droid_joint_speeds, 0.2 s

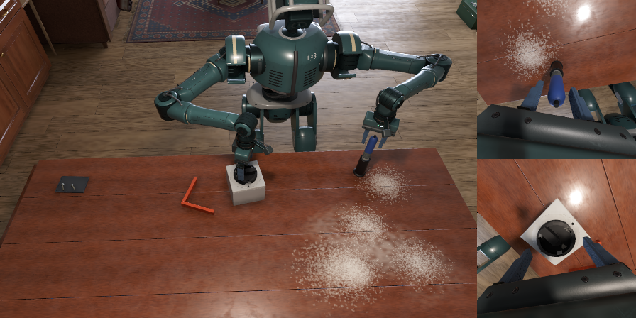R joints 80 51 -77 115 -93 97 -6, 409 -198 154, 0 -1 -100, 94 -35 0, 100. L joints 97 71 -90 127 -84 94 30, 352 278 185, -1 0 -100, -44 -90 0, 50. Torso joints 342. Base. Camera 1185 -261 1121, -64 3 -77, 6 100 -1

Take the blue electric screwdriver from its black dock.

[0.00, 0.00, 0.00, 0.00, 0.00, 0.00, 0.00, 0.10, -0.09, 0.01, -0.19, 0.02, -0.19, -0.20, -0.01, 0.54, 0.001, 0.000, 0.000, 0.00]
